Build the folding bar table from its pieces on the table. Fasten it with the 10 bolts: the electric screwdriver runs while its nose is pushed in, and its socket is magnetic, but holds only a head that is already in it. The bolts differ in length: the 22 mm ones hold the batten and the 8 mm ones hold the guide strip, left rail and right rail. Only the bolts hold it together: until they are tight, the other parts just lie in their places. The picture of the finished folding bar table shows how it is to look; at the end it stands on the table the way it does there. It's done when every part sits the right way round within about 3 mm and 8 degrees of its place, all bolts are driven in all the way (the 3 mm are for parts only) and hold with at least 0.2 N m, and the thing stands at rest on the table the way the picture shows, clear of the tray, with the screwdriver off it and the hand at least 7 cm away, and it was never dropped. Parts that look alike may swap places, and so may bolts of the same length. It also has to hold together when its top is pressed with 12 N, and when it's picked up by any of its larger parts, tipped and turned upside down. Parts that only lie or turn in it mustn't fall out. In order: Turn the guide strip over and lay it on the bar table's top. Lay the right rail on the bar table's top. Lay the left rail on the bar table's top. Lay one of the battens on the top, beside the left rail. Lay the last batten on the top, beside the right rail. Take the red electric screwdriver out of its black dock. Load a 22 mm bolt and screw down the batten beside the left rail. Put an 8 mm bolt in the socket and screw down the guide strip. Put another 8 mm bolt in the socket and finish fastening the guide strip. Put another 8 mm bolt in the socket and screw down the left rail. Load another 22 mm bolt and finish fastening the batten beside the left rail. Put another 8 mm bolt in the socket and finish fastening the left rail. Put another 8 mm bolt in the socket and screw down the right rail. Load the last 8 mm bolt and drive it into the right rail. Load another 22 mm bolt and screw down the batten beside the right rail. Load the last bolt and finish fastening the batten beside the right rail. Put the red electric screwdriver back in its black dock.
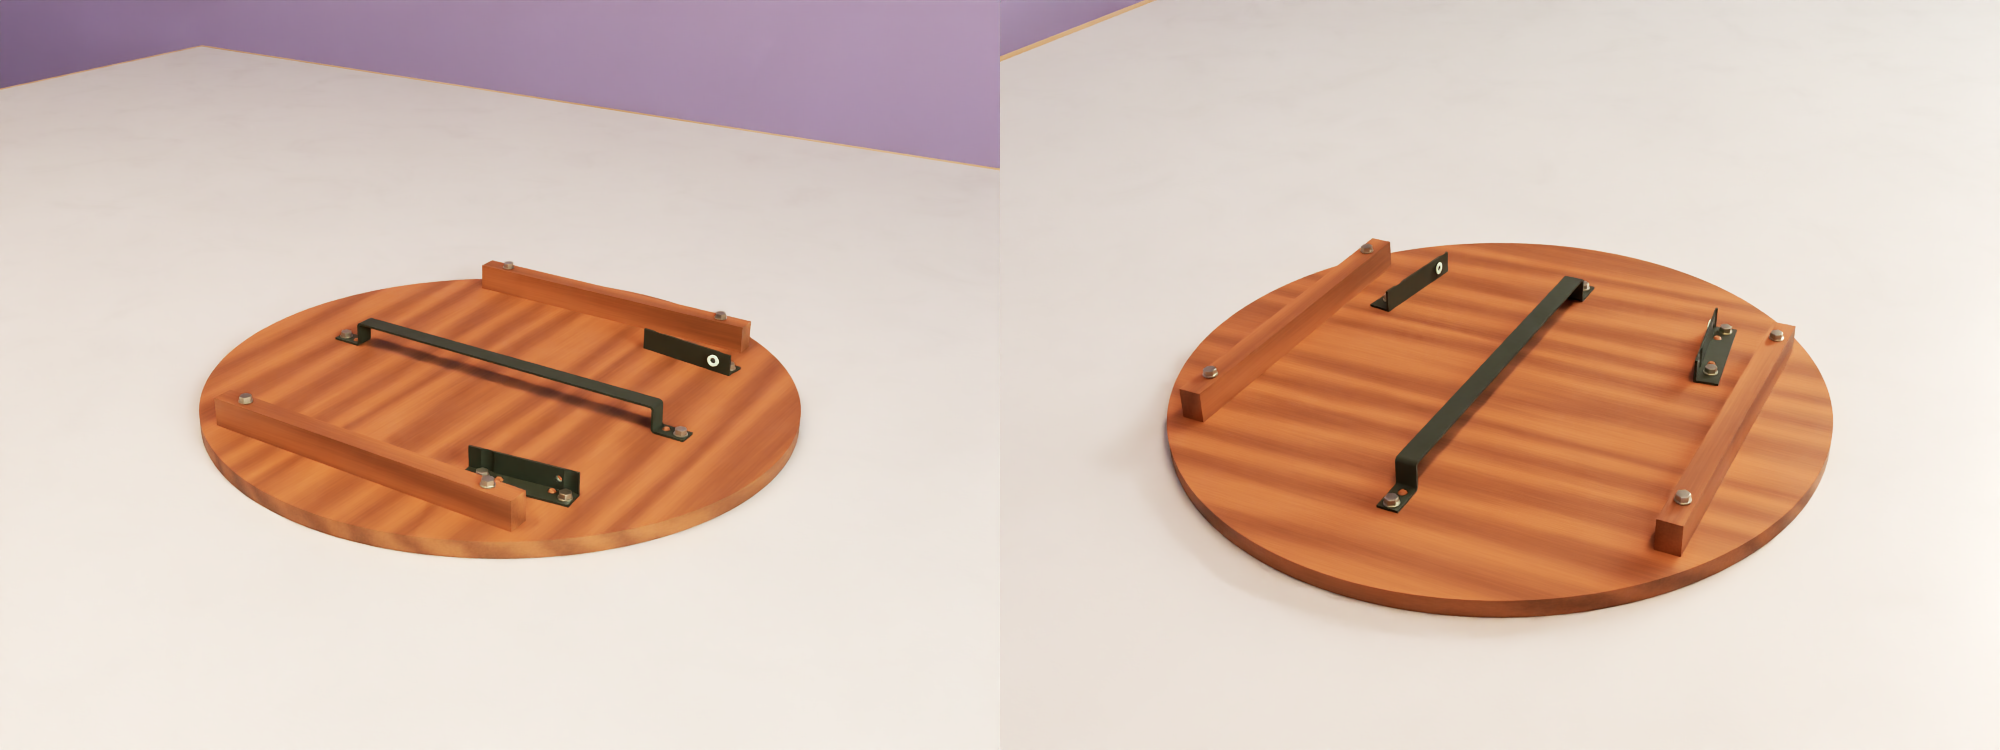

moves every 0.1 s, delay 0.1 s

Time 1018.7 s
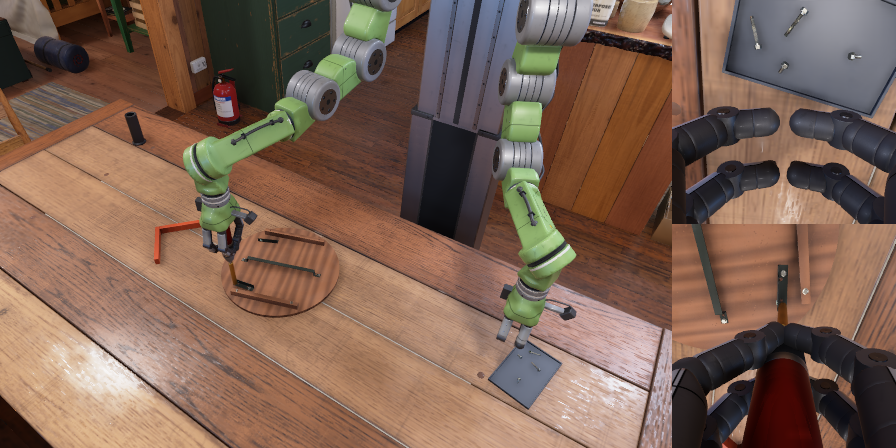C543 R437701445496600507467505406000t519495645i518506645m482508645r482489646e487634500 L593721397500600500451500413005t518510631i518489631m482490630r482510631e603661474

R517502491507500512500
R517504490508500513500
R516504491508500512500
R514504492507500510500
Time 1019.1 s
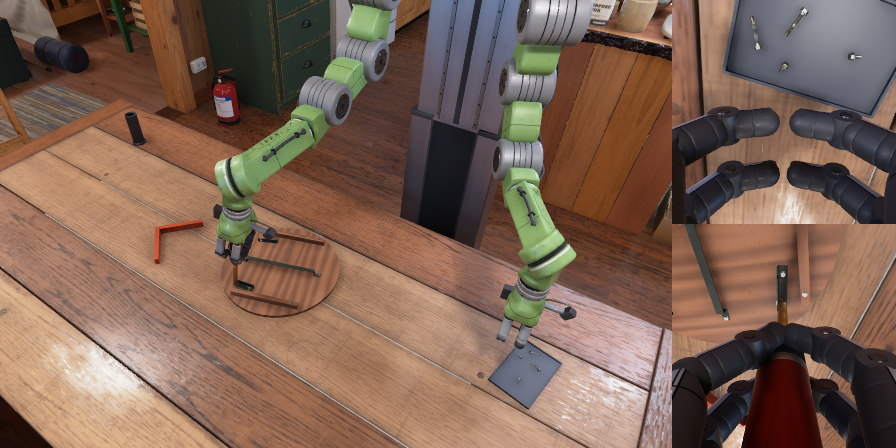C543 R443703441477596519465510407000t519495645i518506645m482508645r482489646e496635495 L594721397500600500451500413005t518510631i518489631m482490630r482510631e603661474

R510503494505500508500
R507500497503500506500
R505497499502500503500
R503493499501500502500
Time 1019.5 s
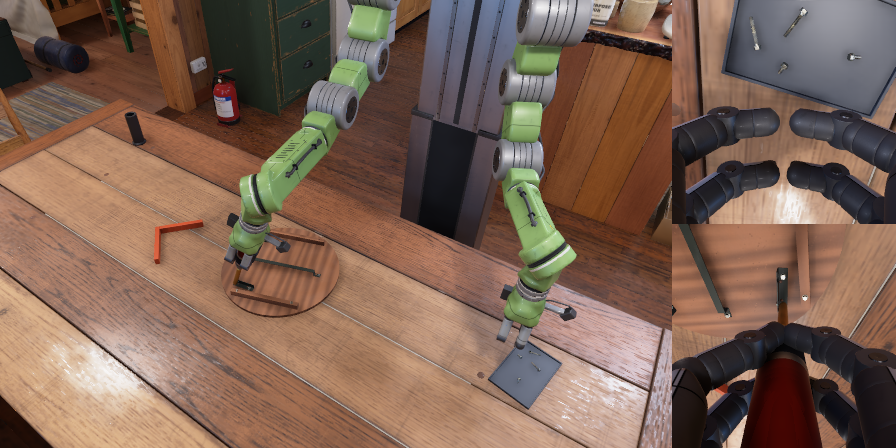C543 R446703439469592524464512407000t520495645i518506645m482508645r482489646e499636492 L593721397500600500451500413005t518510631i518489631m482490630r482510631e603661474

R501489500
R501488501
R501489501
R501491501
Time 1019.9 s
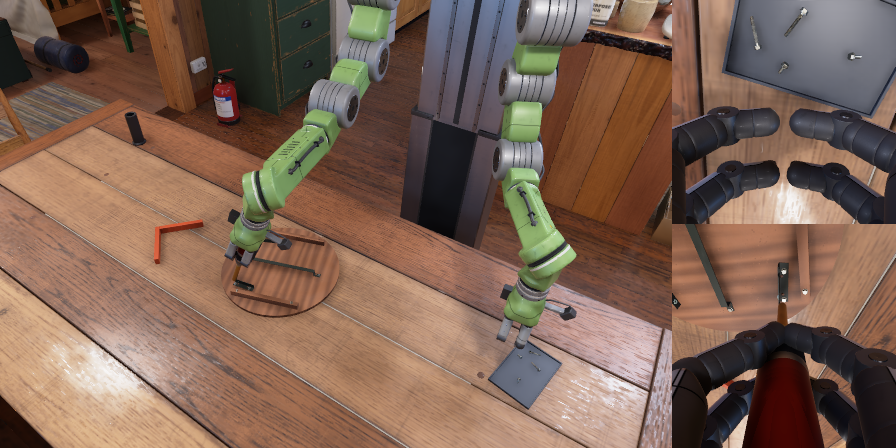C543 R447699439468592524464512407000t520495645i518506645m482508645r482489646e499635492 L594721397500600500451500413005t518510631i518489631m482490630r482510631e603661474

hold
R500497501
R500498501
hold
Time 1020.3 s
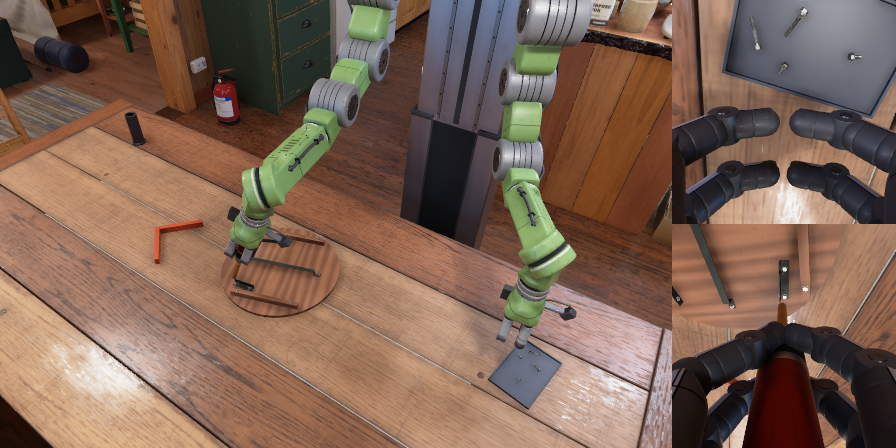C543 R447698439468592524464512407000t520495645i518506645m482508645r482489646e499634492 L593721397500600500451500413005t518510631i518489631m482490630r482510631e603661474

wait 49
R501496501 L500496501
R501489501e499491498 L500490501e500491500
R500481501e499483498 L500482501e500482500
R500477501e499477498 L501479502e500477500
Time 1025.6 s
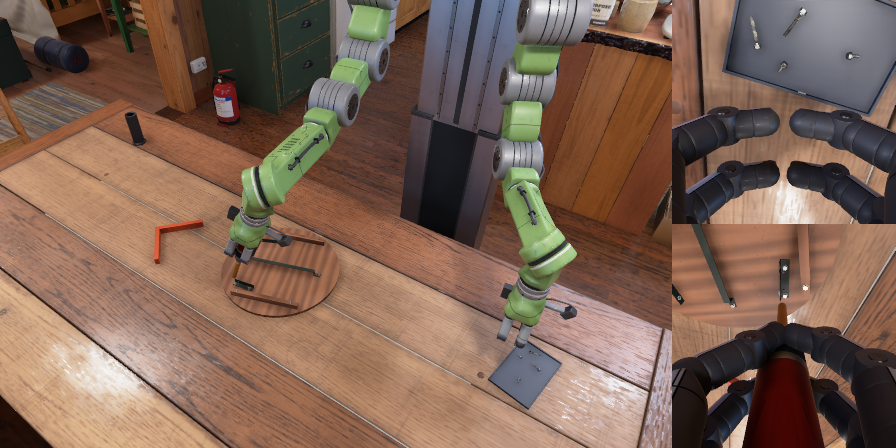C543 R447697439468592525464512407000t520495645i518506645m482508645r482489646e499633492 L593719397500600500451500413005t518510631i518489631m482490630r482510631e603660474

R501480502 L501481502e500481500
R501488502 L500488501
L500496501
hold
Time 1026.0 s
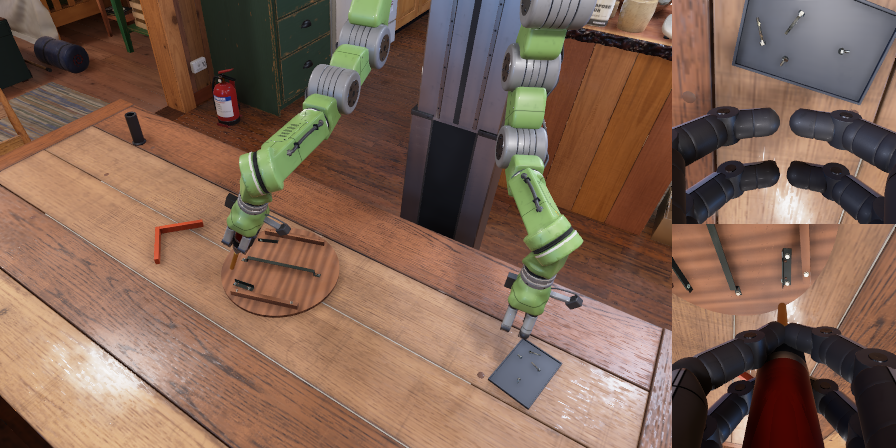C543 R447690439468592524464512407000t520495645i518506645m482508645r482489646e499626492 L593712397500600500451500413005t518510631i518489631m482490630r482510631e603653474

hold
hold
hold
hold
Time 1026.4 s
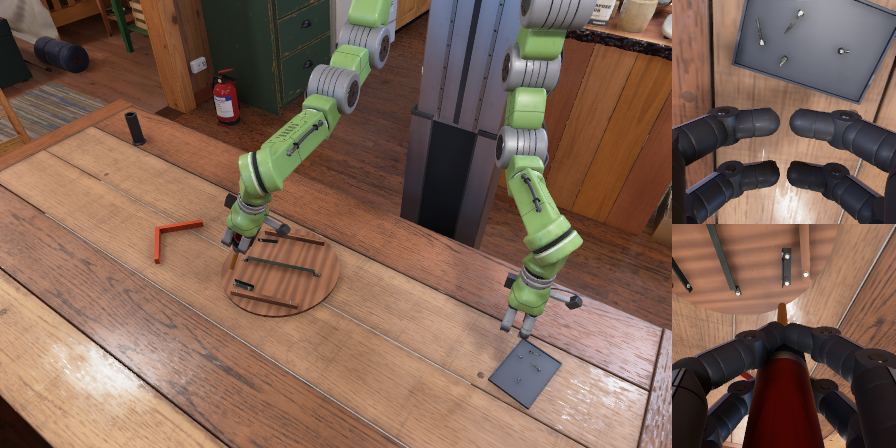C543 R447690439468592524464512407000t520495645i518506645m482508645r482489646e499626492 L593712397500600500451500413005t518510631i518489631m482490630r482510631e603653474

hold
hold
hold
B499502500
B497509500
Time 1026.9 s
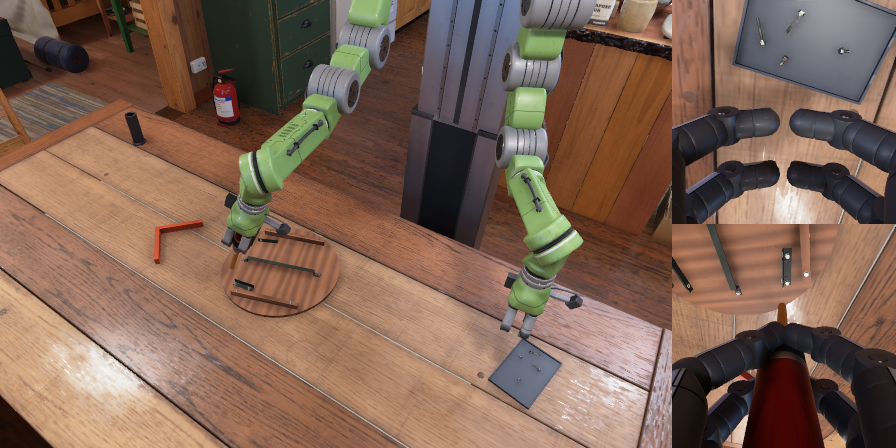C543 R447690439468592524464512407000t520495645i518506645m482508645r482489646e499626492 L594712397500600500451500413005t518510631i518489631m482490630r482510631e603653474

B494519500
B490531500
B486541500
B483550500
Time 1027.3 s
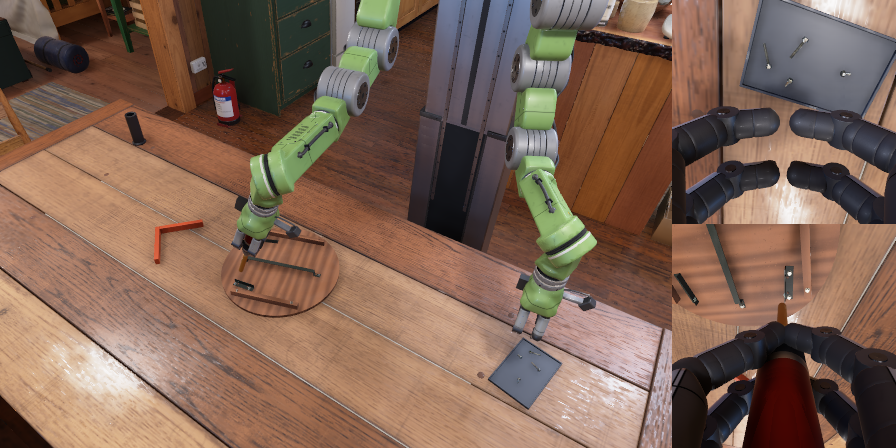C543 R457690436469592524464512407000t520495645i518506645m482508645r482489646e511626489 L604712394501600500451500413005t518510631i518489631m482490630r482510631e615653471

B481556500
B480559500
B480559500
B481556500
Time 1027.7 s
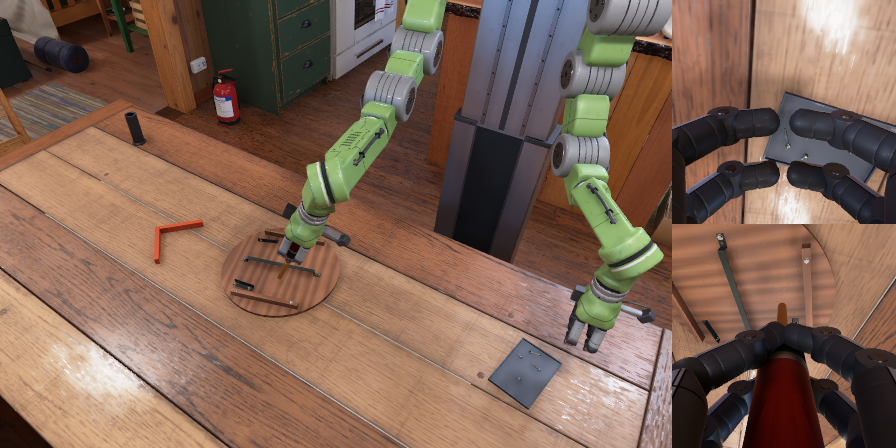C543 R483689429468592524464512407000t520495645i518506645m482508645r482489646e535626482 L630712387500600500451500413005t518510631i518489631m482490630r482510631e639653464

B483551500
B485545500
B488536500
B491525500
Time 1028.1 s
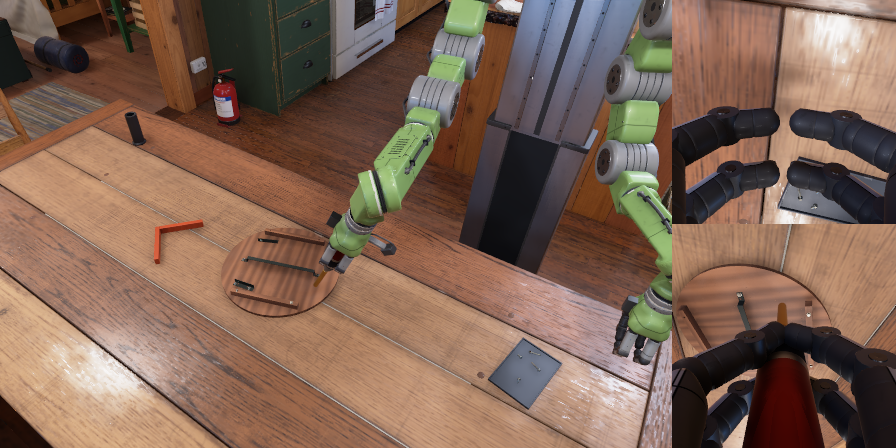C543 R501689424468592524464512407000t520495645i518506645m482508645r482489646e551626477 L648713382500600500451500413005t518510631i518489631m482490630r482510631e655653459

L498498502 B495513500
hold
hold
hold
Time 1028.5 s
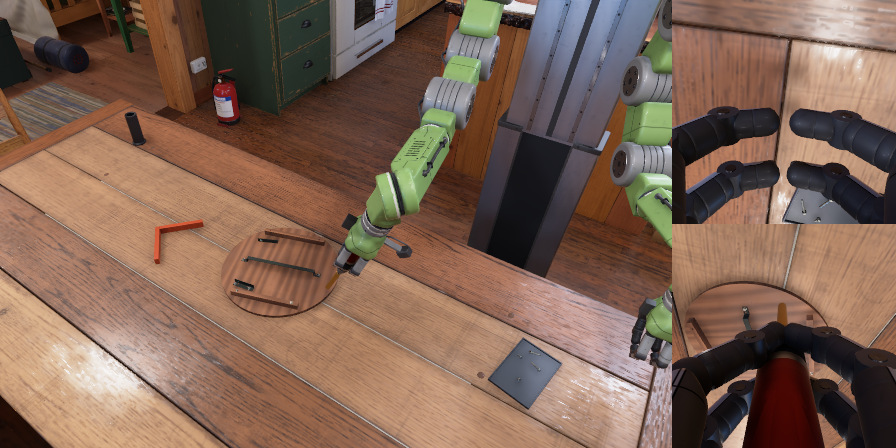C543 R506690422468592524464512407000t520495645i518506645m482508645r482489646e558626476 L652712380500600500451500413005t518510631i518489631m482490630r482510631e662653457

hold
hold
hold
hold
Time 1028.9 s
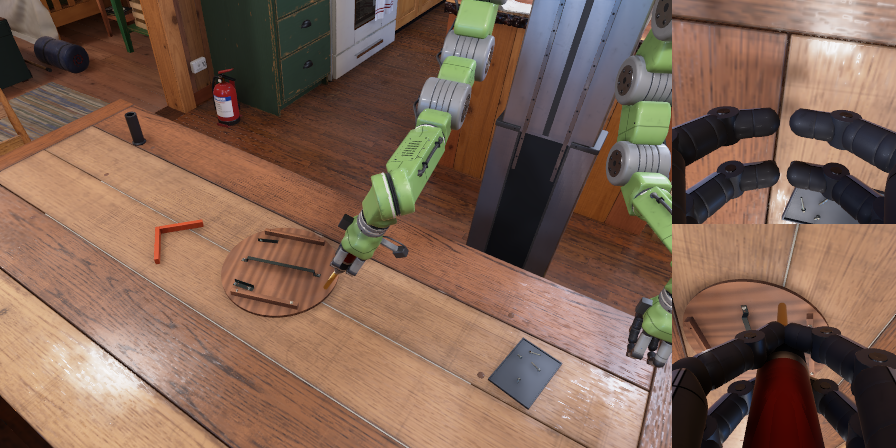C543 R505690423468592524464512407000t520495645i518506645m482508645r482489646e558626476 L652712381500600500451500413005t518510631i518489631m482490630r482510631e662653458

hold
hold
hold
hold
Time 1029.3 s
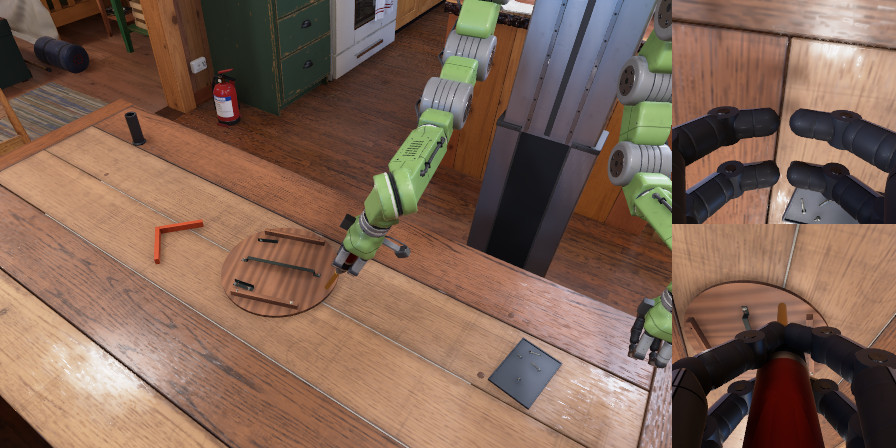C543 R505690422468592524464512407000t520495645i518506645m482508645r482489646e558626476 L652712381500600500451500413005t518510631i518489631m482490630r482510631e662653457

hold
hold
hold
hold
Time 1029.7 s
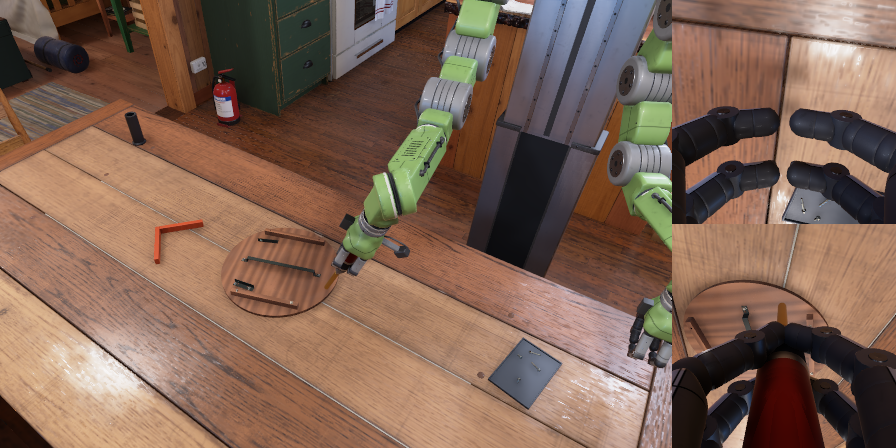C543 R505690423468592524464512407000t520495645i518506645m482508645r482489646e558626476 L652712381500600500451500413005t518510631i518489631m482490630r482510631e662653457

hold
hold
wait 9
R501497501 L499500502
R501496501 L495501503
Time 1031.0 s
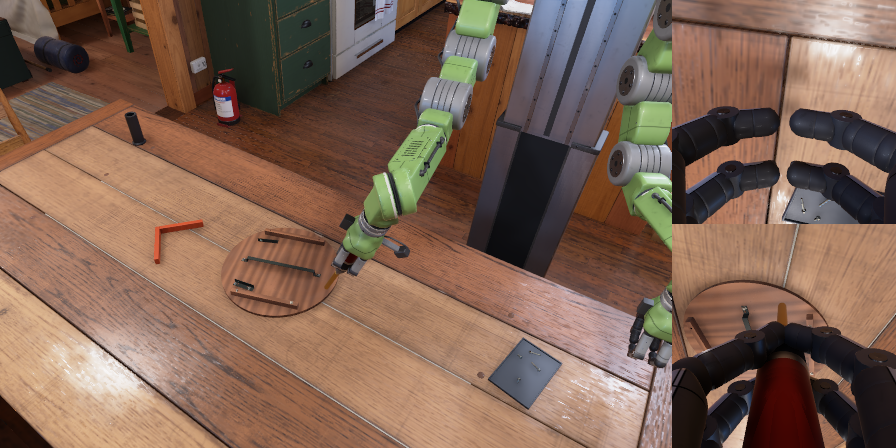C543 R505690422468592524464512407000t520495645i518506645m482508645r482489646e558626476 L652712381500600500451500413005t518510631i518489631m482490630r482510631e662653458

R503493501 L489502505500501500500
R507490500499500498500 L480505507500502500500
R514487498497500496500 L472508510500503500500
R521485495496500494500 L463510513500504500500
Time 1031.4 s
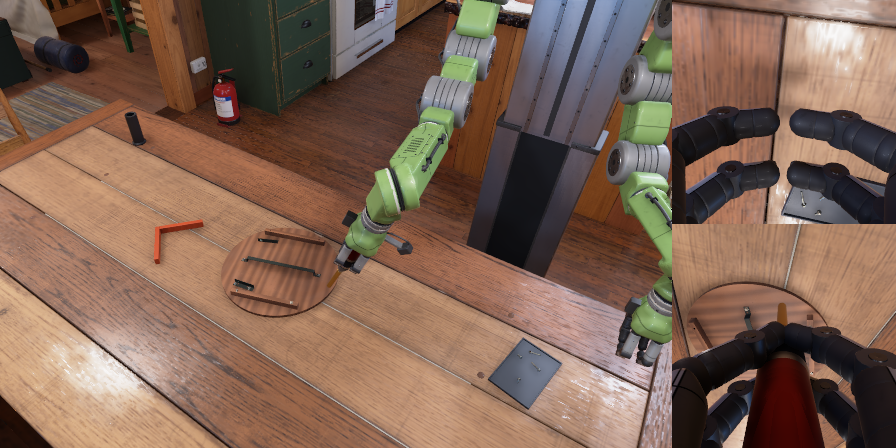C543 R507687422470592523465512407000t520495645i518506645m482508645r482489646e558625476 L646714382501600500450500414005t518510631i518489631m482490630r482510631e661653458

R528484494495500493500 L458511515499504501500
R534483492494500491500 L454512516499504501500
R538483491493500489500 L452513516500504501500
R541483490493501489500 L452513516500505501500
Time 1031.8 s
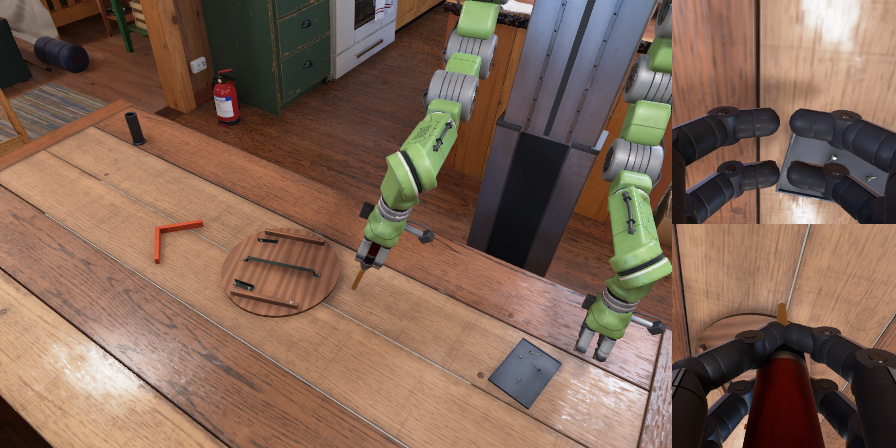C543 R520681418480597515466508406000t520495645i518506645m482508645r482489646e561623479 L628719388501600500445500417005t518510631i518489631m482490630r482510631e659654460

R541484490493501489500 L453512515500505501500
R541485490493500488500 L453512515500504501500
R541484491492500488500 L455512515500504501500
R540484491492500489500 L460513514500504501500
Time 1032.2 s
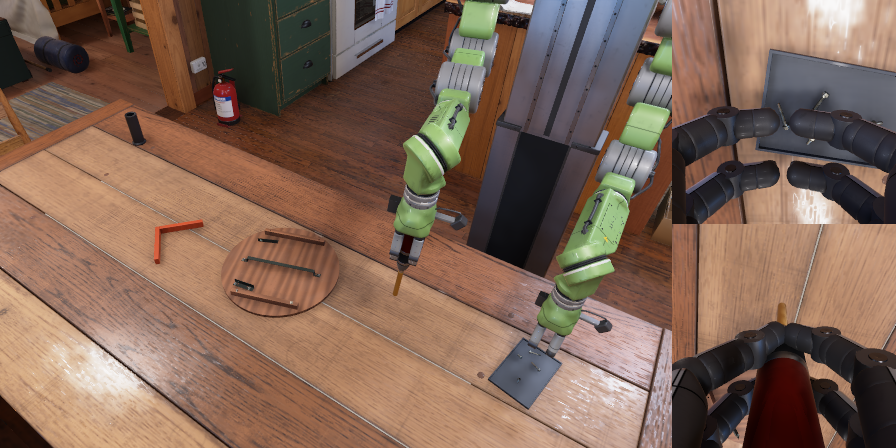C543 R537675414495600505467503406000t520495645i518506645m482508645r482489646e565620481 L609725395501600500440501420005t518510631i518489631m482490630r482510631e655654457

R537485492493500490500 L467513511500503501500
R532487493495500491500 L475512508500502501500
R526489494496500492500 L484510506
R518493496497501494500 L492508503500501501500
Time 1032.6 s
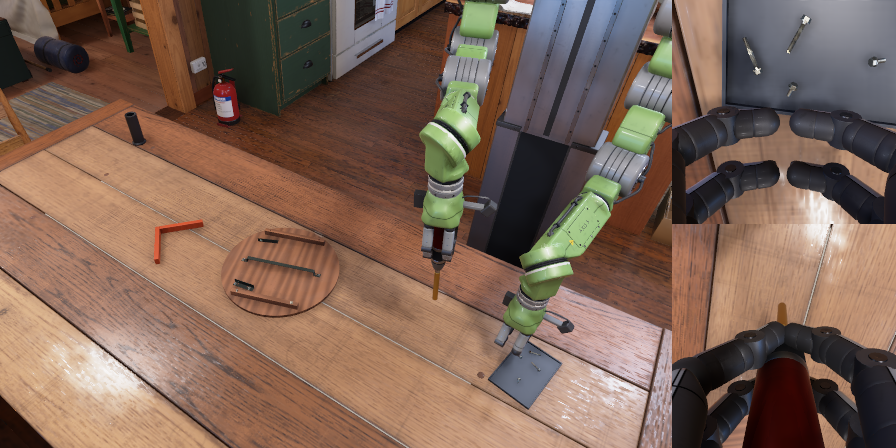C543 R553669410509599495467499406000t520495645i518506645m482508645r482489646e569617484 L595731399501600500436501423005t518510631i518489631m482490630r482510631e648653453

R511495498 L497505502
R505497500499500499500
hold
hold
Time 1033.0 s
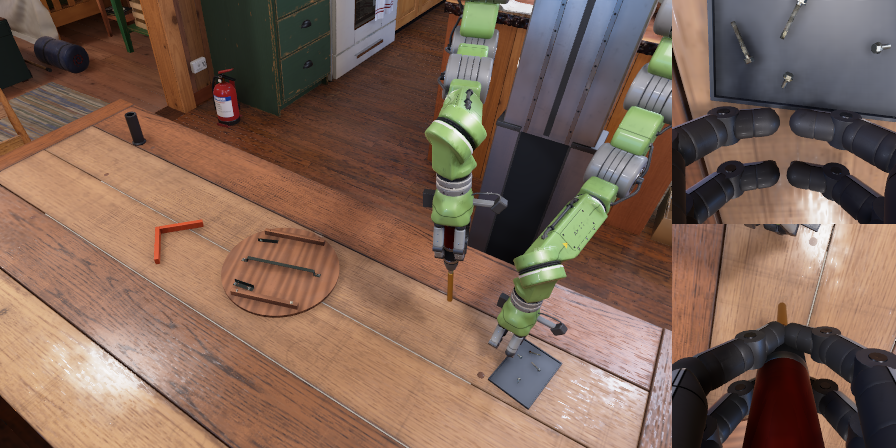C543 R556668409512599493466498406000t520495645i518506645m482508645r482489646e569617485 L594732399501600500436501423005t518510631i518489631m482490630r482510631e647654453

hold
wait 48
L501500500499501500500
L502501500499502500500
L503502500500505500500
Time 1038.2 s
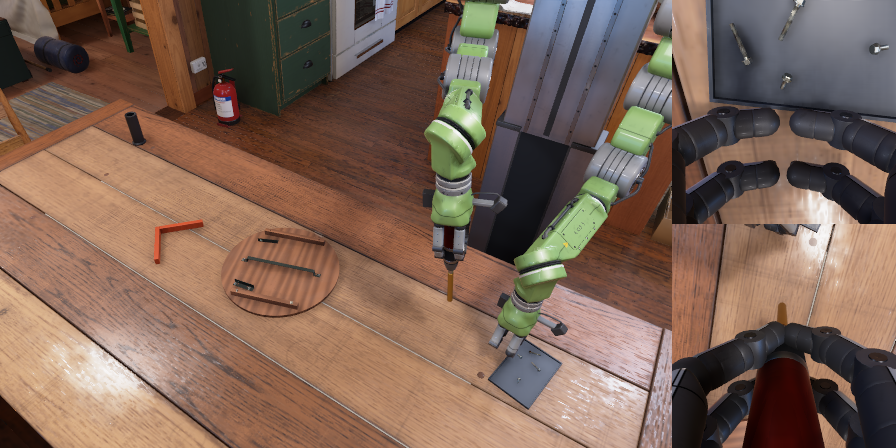C543 R555668409512599494466498406000t520495645i518506645m482508645r482489646e569617485 L595733399501600499435500424005t518510631i518489631m482490630r482510631e648654453

L504503500500507500500
L505505499500509501500
L506506499500511501500
L505505499500510500500
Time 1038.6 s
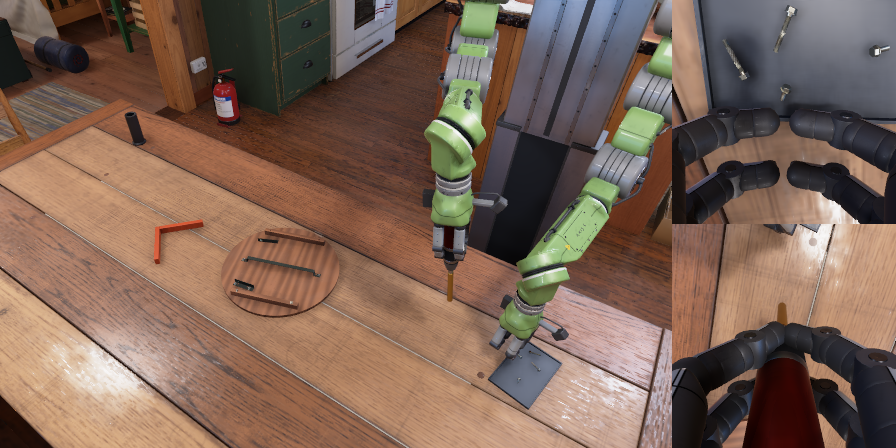C543 R555668409512599494466498406000t520495645i518506645m482508645r482489646e569617485 L596735398500600500427500431005t518510631i518489631m482490630r482510631e648654453

L504505499499508500500
L502505499
L502505500500502500500
L501503501500501500500
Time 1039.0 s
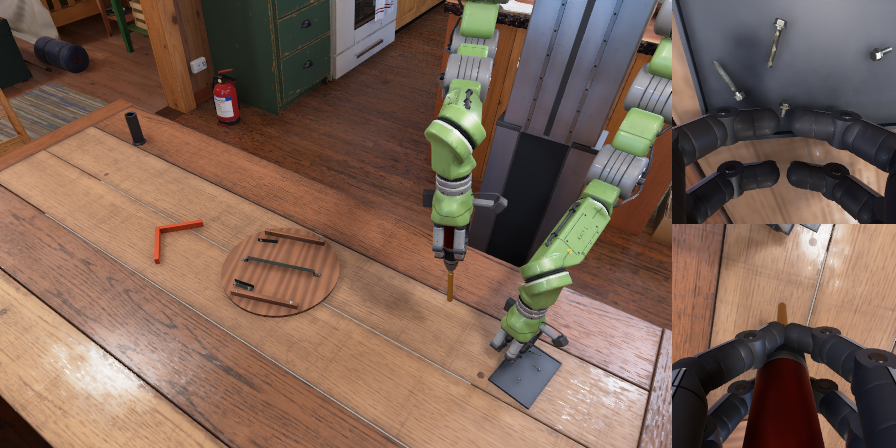C543 R556668409512599494466498406000t520495645i518506645m482508645r482489646e569617485 L597737398500600499421499438005t518510631i518489631m482490630r482510631e649655453

hold
L500500501
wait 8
L501500502
hold
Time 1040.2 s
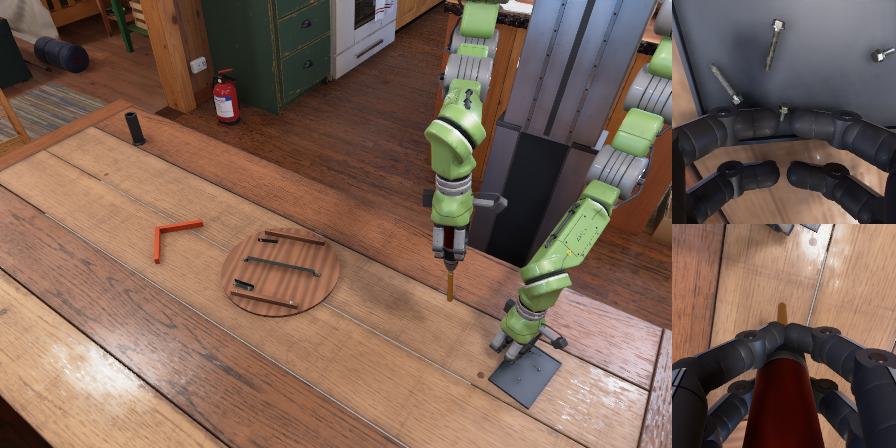C543 R555668409512599494466498406000t520495645i518506645m482508645r482489646e569617485 L598738398500600499421499439005t518510631i518489631m482490630r482510631e648655453

hold
L500500501
hold
hold
hold
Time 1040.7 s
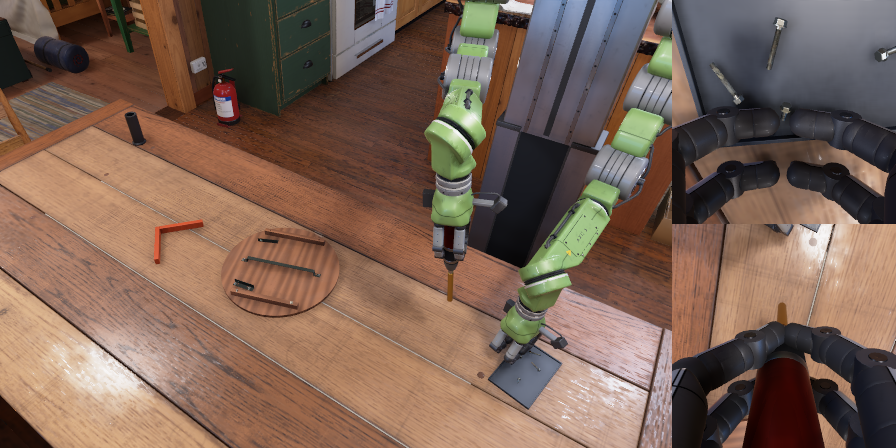C543 R555668409512599494466498406000t520495645i518506645m482508645r482489646e569617485 L598738398500600499421499439005t518510631i518489631m482490630r482510631e648655453

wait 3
Lt500496500i500503500m500503500r500497500
Lt500494500i500505500m500505500r500495500
Li500505500m500505500r500495500
L501500501t500500499i500501499m500501499r500499499
L501501501t500499498i500503498m500502498r500498498
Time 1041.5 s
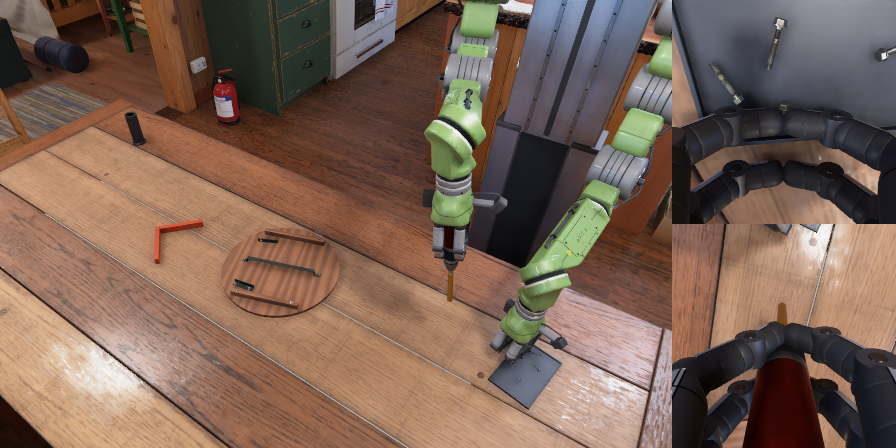C543 R555668409512599494466498406000t520495645i518506645m482508645r482489646e569617485 L598738398500600499421499439000t518506631i518492631m482493631r482507631e648655453

L501502501
L500502501r500497499
L501502501
hold
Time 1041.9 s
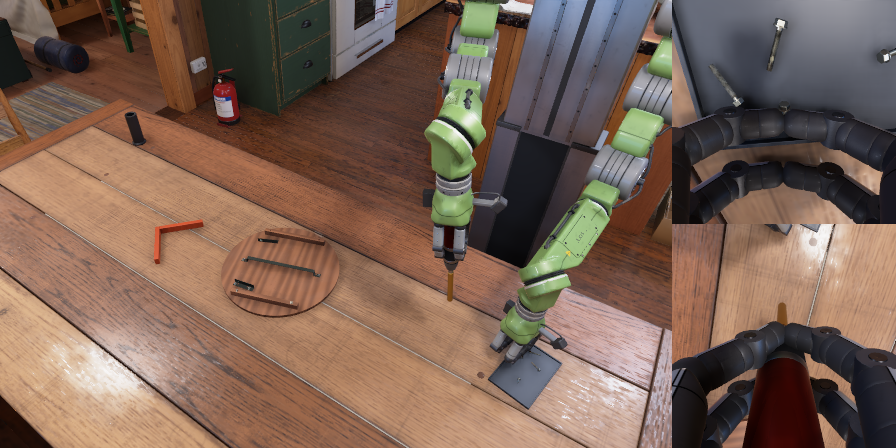C543 R556668409512599493466498406000t520495645i518506645m482508645r482489646e569617485 L598739398500600499421499439000t518506630i518493630m482493630r482506630e648655453

hold
Lt500498500
hold
hold
hold
Lt500499500
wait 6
Lm500503499
L501501501i500503499
L501499501
L501497501
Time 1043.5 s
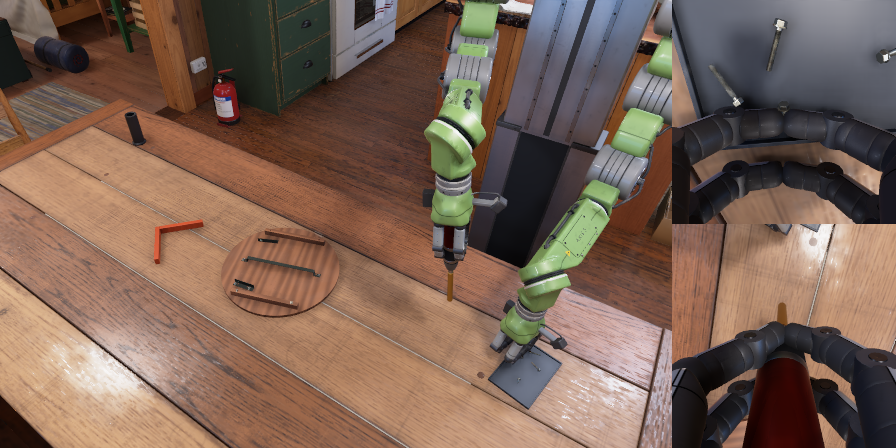C543 R555668409512599494466498406000t520495645i518506645m482508645r482489646e569617485 L598739398500600499421499439000t518506630i518493630m482493630r482506630e648655453

L501494501
L501489501t500498499
L500486502
L500487501
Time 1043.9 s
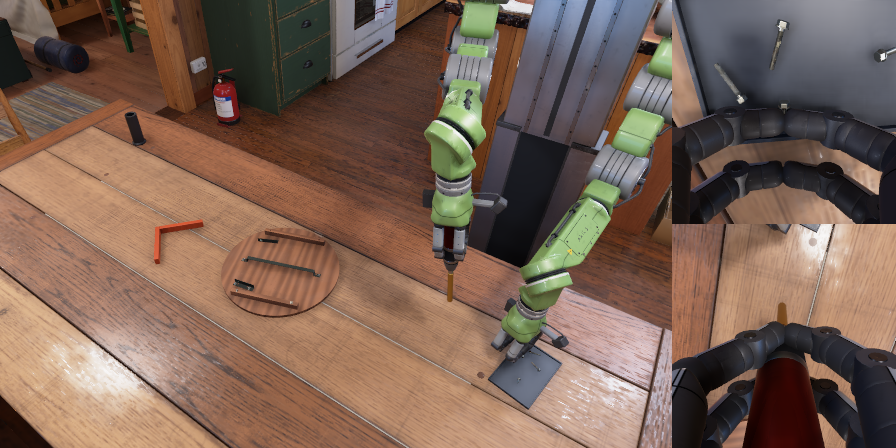C543 R555668409512599494466498406000t520495645i518506645m482508645r482489646e569617485 L598736398500600499421499439000t518506631i518493631m482493630r482506630e649655454

L500491501i500503498
hold
hold
hold
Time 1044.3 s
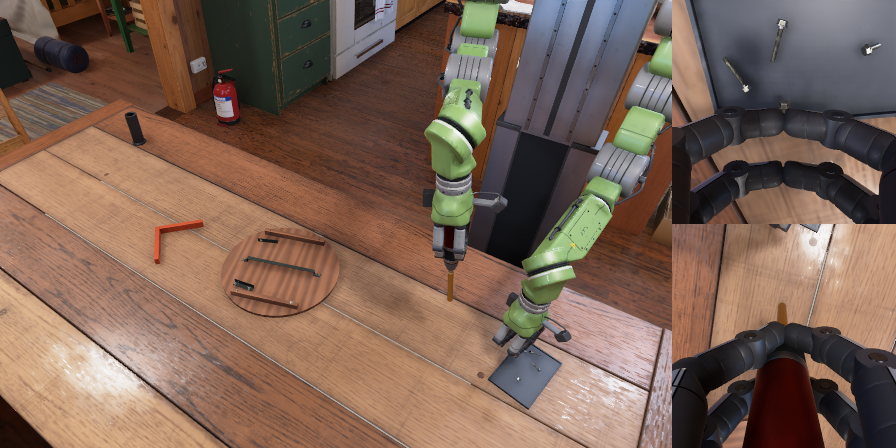C543 R556668409512599494466498406000t520495645i518506645m482508645r482489646e569617485 L598733398500600499421499439000t518506631i518493631m482493630r482506630e649654454

L501499501
hold
hold
hold
hold
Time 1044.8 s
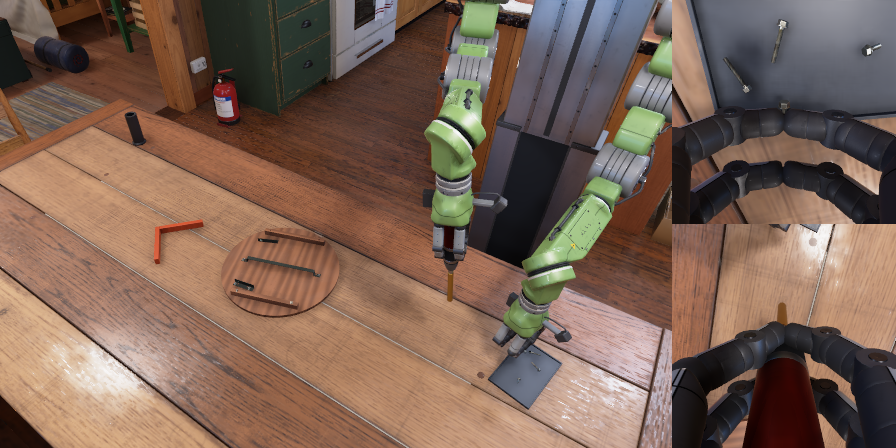C543 R556668409512599494466498406000t520495645i518506645m482508645r482489646e569617485 L598733398500600499421499439000t518506631i518493631m482493630r482506630e649654454

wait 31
Li500504498
L500498501500499501500t500496498i500507496m500506497r500494497
L500496501501498501500t500495497i500509494m500508495r500492495
L498493501503495503500
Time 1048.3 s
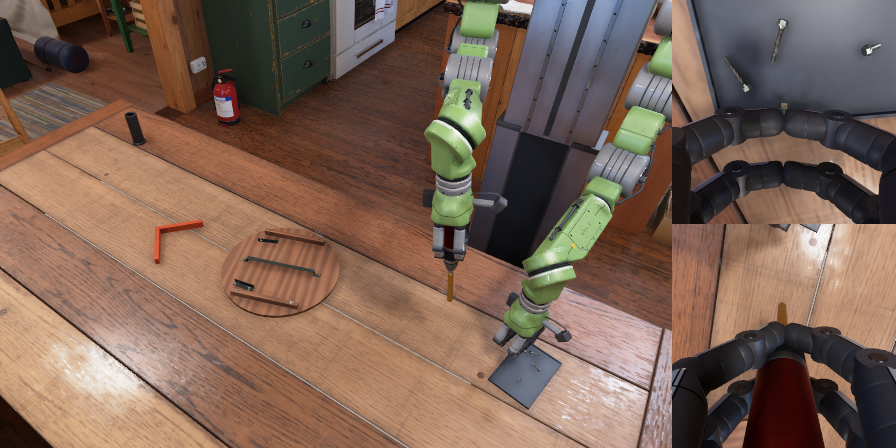C543 R555668409512599494466498406000t520495645i518506645m482508645r482489646e569617485 L598732398499600500422499438000t518506630i518493631m482494630r482506630e650654454

L496492501505491505500
L495491501508485508500m500508496
L494492501512480510500
L492493502515476511500
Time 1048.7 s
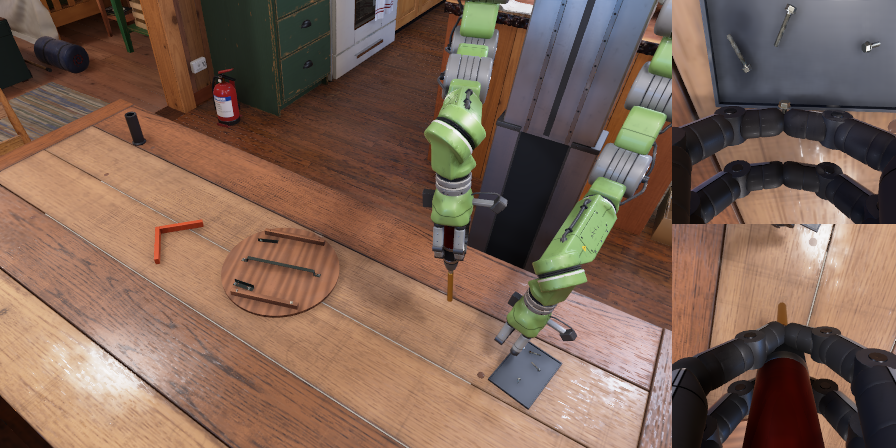C543 R555668409512599494466498406000t520495645i518506645m482508645r482489646e569617485 L595729398488599510435500424000t518506630i518493631m482494630r482506630e650653452

L490493501517473512500
L490494502518471512500
L490495502519471511500
L490496502521472510500
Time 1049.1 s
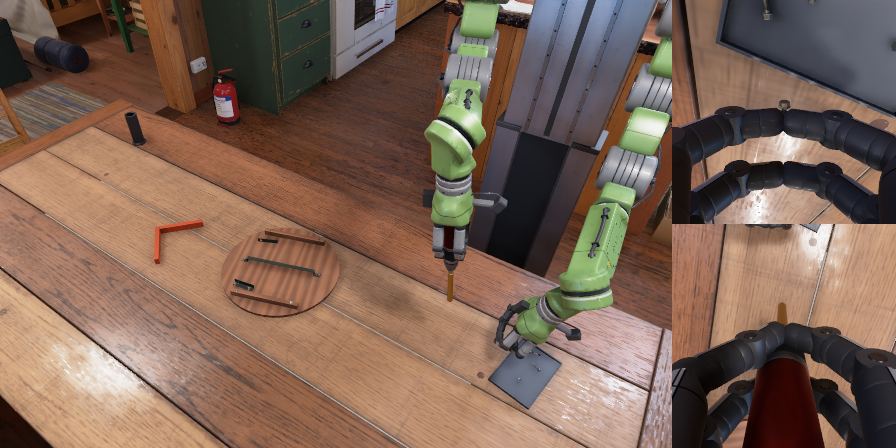C543 R555668409512599494466498406000t520495645i518506645m482508645r482489646e569617485 L591727398468592523465511407000t518506630i518493631m482494630r482506630e651652449

L490495502522472509500i500509494
L491495502522472508500
L491496502523473507500
L491496503524474506500
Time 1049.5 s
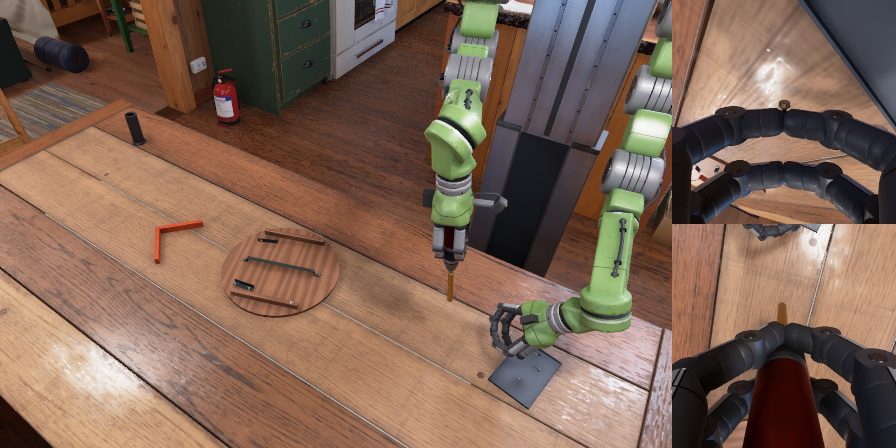C543 R556668409512599494466498406000t520495645i518506645m482508645r482489646e569617485 L586724399444576534504543410000t518506630i518493630m482494630r482506630e652652445

L490496503525475505500
L491496503526475505500
L491496503526476505500
L491496504527476504500
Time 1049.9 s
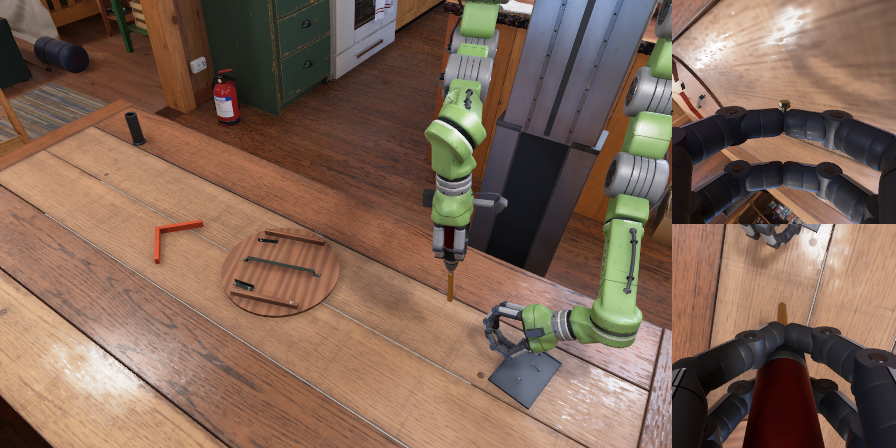C543 R556668409512599494466498406000t520495645i518506645m482508645r482489646e569617485 L582723399427558535528573438000t518506630i518493630m482494630r482506630e653652443

L490496503527477504500
L490496504528477504500
L490496503529478504500
L491497504529479503500
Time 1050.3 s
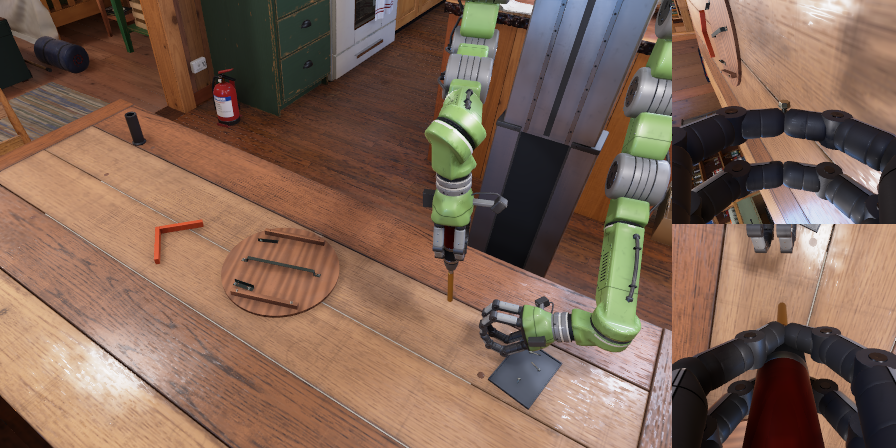C543 R556668409512599494466498406000t520495645i518506645m482508645r482489646e569617485 L578721400415543530537590477000t518506630i518494630m482494630r482506630e653652443

L491496504529480504500
L491496505530480504500
L491496505530480504500
L490496505530481504500
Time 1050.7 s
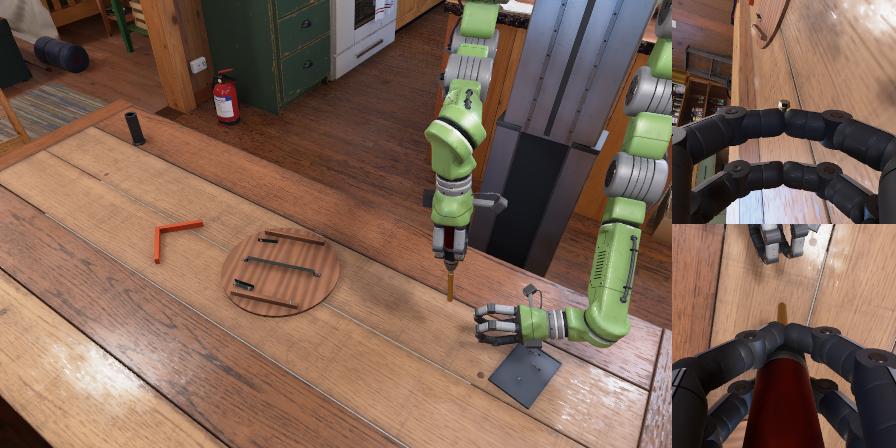C543 R556668409512599494466498406000t520495645i518506645m482508645r482489646e569617485 L574720401406527519532591527000t518506630i518494630m482494630r482506630e654653446

L490495504531482505500
L490495504531482506500
R500499501 L491496504531482506500
L491496504531482506500
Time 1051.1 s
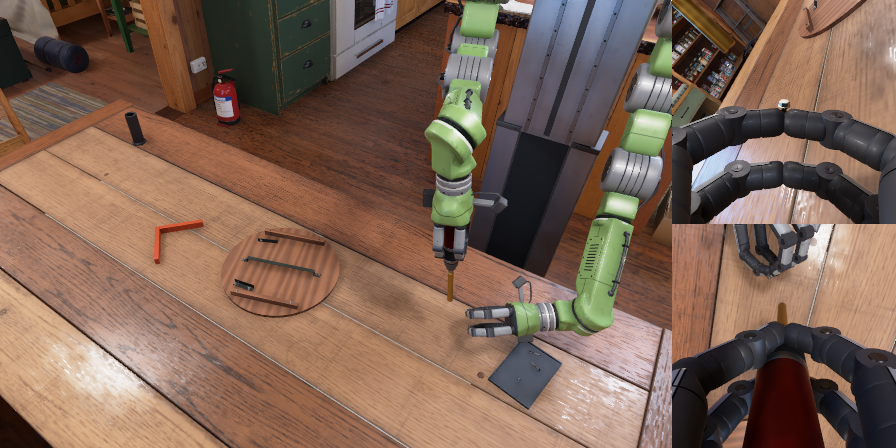C543 R556668409512599494466498406000t520495645i518506645m482508645r482489646e569617485 L570718402401516503514570570000t518506630i518494630m482494630r482506630e655654451

L491495504531483506500
L491495505529484506500
L491493505527485506500
L492493504523487506500
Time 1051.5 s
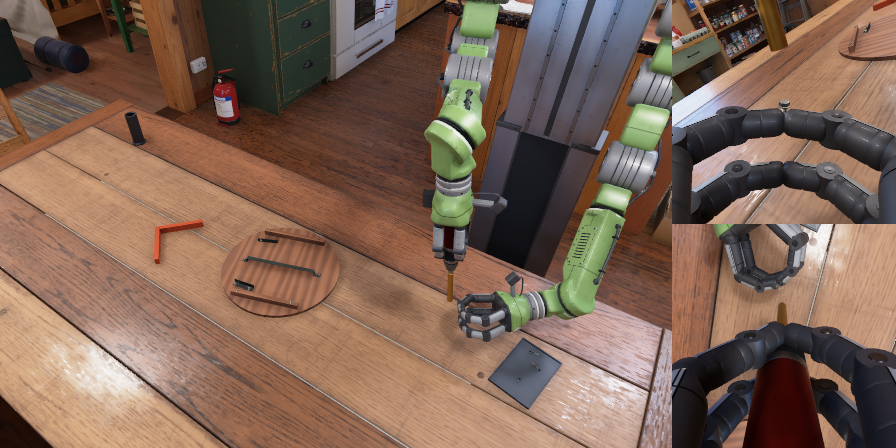C543 R555669409512599494466498406000t520495645i518506645m482508645r482489646e569617485 L565716403402510483487528595000t518505630i518494630m482494630r482506630e657655460

L494493503518490505500
L496495503512494503500
L498495502506497502500
L499496502502498501500
